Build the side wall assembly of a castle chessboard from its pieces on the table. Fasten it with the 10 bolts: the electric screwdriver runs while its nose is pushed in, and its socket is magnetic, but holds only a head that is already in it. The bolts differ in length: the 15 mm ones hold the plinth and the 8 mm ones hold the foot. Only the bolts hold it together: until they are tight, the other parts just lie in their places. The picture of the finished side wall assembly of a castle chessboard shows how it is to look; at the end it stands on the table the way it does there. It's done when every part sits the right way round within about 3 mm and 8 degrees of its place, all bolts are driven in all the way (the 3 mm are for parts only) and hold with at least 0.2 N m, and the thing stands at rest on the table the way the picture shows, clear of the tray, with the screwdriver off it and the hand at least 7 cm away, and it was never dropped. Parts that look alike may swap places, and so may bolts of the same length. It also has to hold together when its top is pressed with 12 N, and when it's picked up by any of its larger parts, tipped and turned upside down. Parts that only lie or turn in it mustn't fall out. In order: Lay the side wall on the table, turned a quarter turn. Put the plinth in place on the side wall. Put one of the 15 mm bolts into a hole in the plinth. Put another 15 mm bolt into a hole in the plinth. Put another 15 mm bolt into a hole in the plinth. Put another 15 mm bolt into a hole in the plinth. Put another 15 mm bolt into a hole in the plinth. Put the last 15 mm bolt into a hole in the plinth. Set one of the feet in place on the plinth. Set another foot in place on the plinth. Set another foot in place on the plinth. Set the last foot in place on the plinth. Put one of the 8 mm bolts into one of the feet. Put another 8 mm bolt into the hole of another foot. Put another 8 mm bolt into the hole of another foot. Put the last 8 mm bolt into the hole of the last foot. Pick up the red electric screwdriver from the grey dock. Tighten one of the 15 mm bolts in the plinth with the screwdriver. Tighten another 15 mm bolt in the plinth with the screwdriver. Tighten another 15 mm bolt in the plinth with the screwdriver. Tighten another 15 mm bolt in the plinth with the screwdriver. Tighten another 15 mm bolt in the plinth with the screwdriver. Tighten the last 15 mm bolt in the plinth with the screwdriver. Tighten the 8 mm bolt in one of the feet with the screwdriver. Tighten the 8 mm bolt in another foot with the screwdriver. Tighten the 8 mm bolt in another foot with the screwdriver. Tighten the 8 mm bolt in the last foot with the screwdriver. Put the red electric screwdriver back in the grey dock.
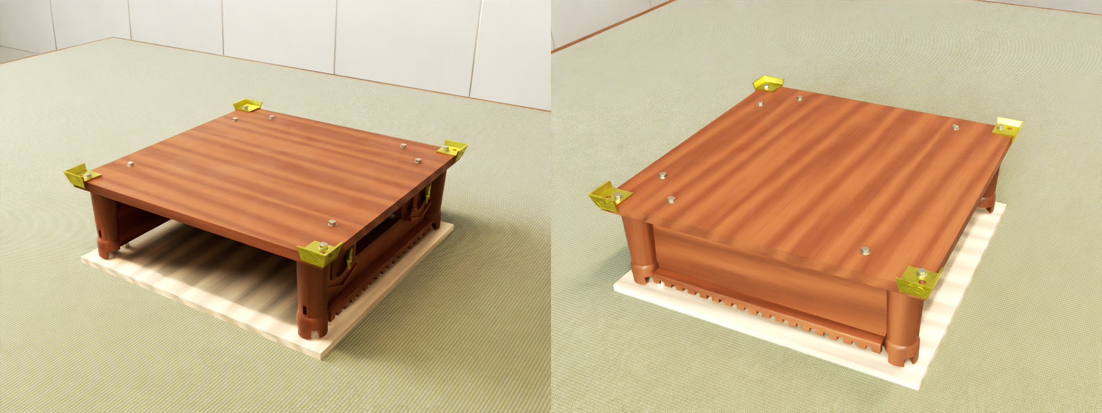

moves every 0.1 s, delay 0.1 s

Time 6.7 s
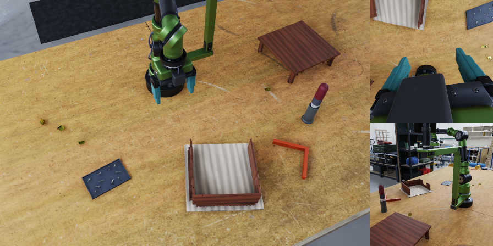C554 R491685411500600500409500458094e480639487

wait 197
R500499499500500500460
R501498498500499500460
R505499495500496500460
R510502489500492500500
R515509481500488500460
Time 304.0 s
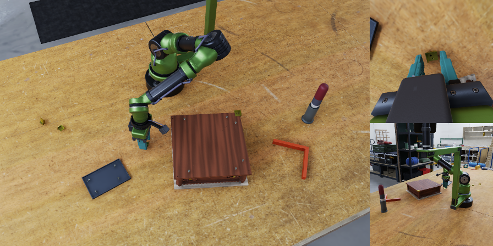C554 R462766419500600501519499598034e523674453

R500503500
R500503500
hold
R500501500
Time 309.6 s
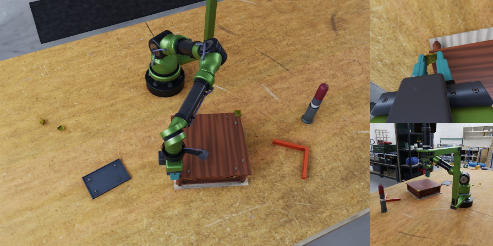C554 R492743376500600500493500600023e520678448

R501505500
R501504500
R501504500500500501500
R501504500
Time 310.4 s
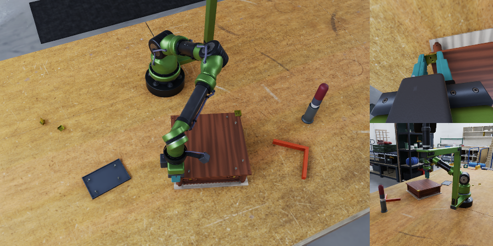C554 R493746376499600500493500600023e522679447

R501501501
R501501502
R501501502
R501501501
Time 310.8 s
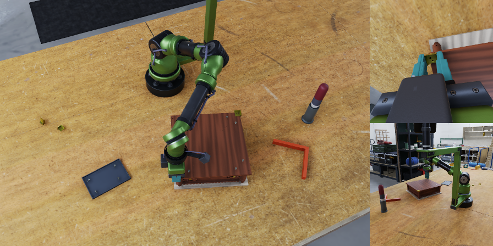C554 R493747376499600500493500600023e522679448

hold
R501502501e502504499
R502503501
R502503500
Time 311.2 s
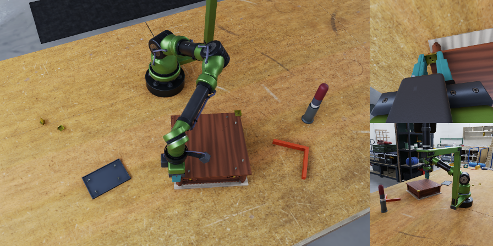C554 R493747376499600500493500600023e523680448

R501503500
hold
hold
hold
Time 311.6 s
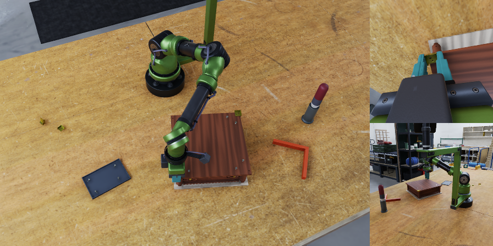C554 R493748376499600500493500600023e523681448

hold
hold
R501502500500500499514
R501502500500500499510
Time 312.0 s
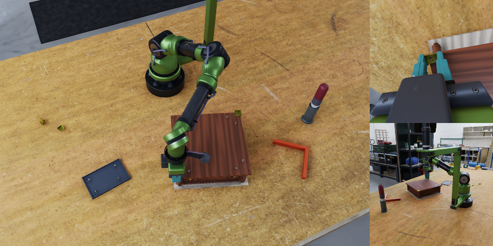C554 R493748376499600500493500600023e523681448

hold
hold
R500500500500500500503
R500498500
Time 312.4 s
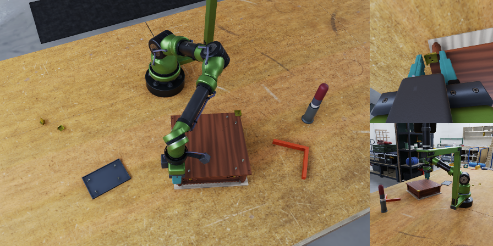C554 R493748376500600500493500600033e523681447

R500495500
R500491499
R499488499
R499486499
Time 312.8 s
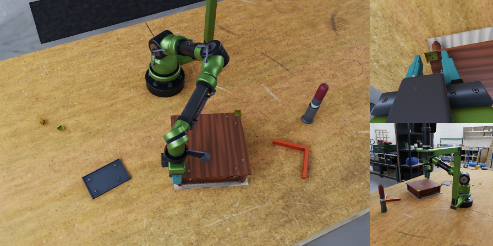C554 R493745376500600500493500600040e522680448

R499486500
R500490500
R500495500
R500498500
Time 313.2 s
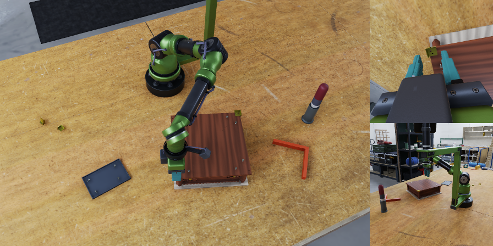C554 R493740376500600500493500600040e521677448

hold
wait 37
R500500500500500500530
R499498501
R497496502500501500500
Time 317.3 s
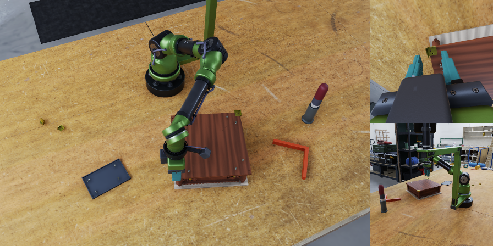C554 R493740376500600500493500600040e521677448

R490493506500504500500
R482492510500507500500
R473492515500511499500
R465494520500514499500e494492502
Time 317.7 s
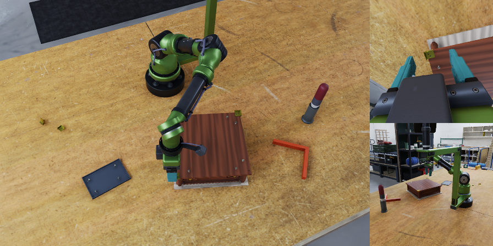C554 R489738379500600500499500600070e520675450

R459496524500516498500
R456498526500517498500
R455499526500518499500
R456500526500518499500e489496495
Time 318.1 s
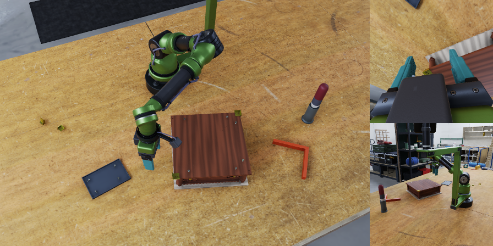C554 R472736388503600500522500598070e516670450

R456501527500517499500
R456502527500517499500
R456503526499517499500
R457504525499518499500
